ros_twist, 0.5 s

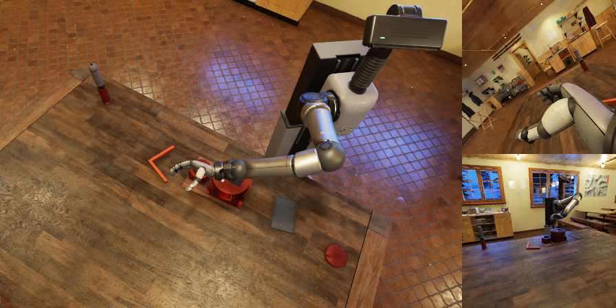R 245 -669 294, 49 -87 -8, -87 -49 -2, 70, tips 12 -2 104, 18 81 105, 3 81 105, -10 81 102. Base. Camera 675 -685 1168, -49 20 -85, 22 97 10

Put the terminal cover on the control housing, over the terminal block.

twist: {linear: {x: 0.000, y: 0.000, z: 0.000}, angular: {x: 0.00, y: 0.00, z: 0.00}}
gripper: {position: 0.061}
thumb: {thumb_x: 0.000, thumb_y: -0.014, thumb_z: -0.001}
index: {index_x: -0.009, index_y: 0.013, index_z: 0.000}
middle: {middle_x: 0.003, middle_y: -0.077, middle_z: -0.051}
ring: {ring_x: 0.001, ring_y: -0.075, ring_z: -0.036}
cmd_vel: {linear: {x: 0.000, y: 0.000}, angular: {z: 0.000}}
